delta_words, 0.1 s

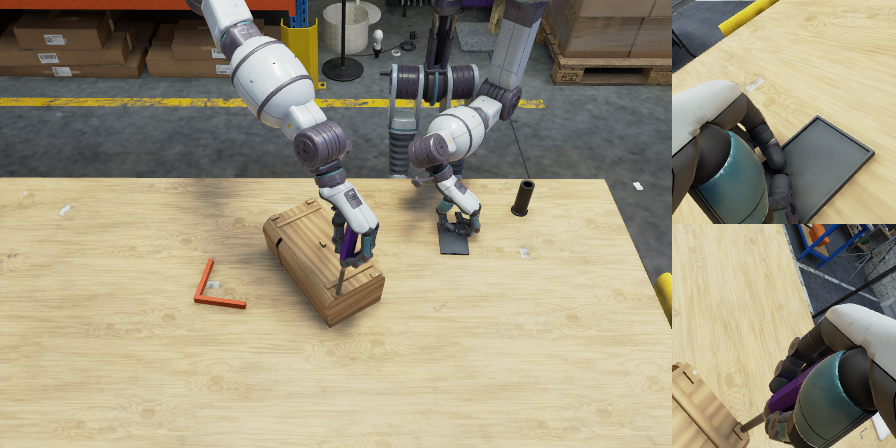R 32 1016 863, -18 97 -14, 75 4 -66, 19, tips 22 37 153, 33 76 154, 9 77 154. L 344 1258 1140, -3 99 -16, -92 3 38, 0, tips 24 -45 133, 27 -73 135, 9 -54 92. Base. Camera 1260, 1 73 68, 100 -1 0

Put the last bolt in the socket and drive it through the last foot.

R right 12 down 4 away 11 tipnear 5 tipleft 5 close 15t501517495i499492498m500493498 L down 2 tipaway 0t500500501i500500500m500500500
